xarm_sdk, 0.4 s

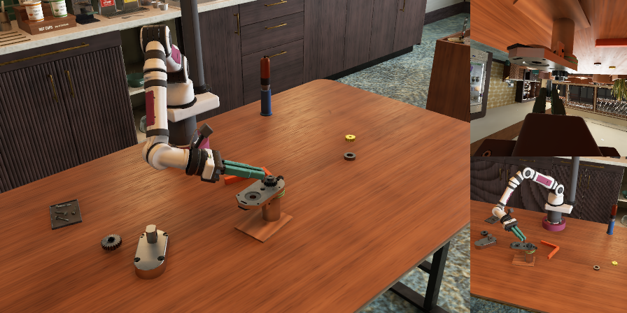R 471 -70 155, 47 81 -34, -86 50 0, 8. Camera 1208 -676 737, -70 52 -49, 61 79 -5
arm.set_servo_cartesian([470.7, -69.6, 155.3, 179.7, 70.3, -120.4])
arm.set_gripper_position(87)

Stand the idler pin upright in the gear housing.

arm.set_servo_cartesian([469.7, -69.8, 149.3, 179.8, 70.2, -120.5])
arm.set_gripper_position(0)
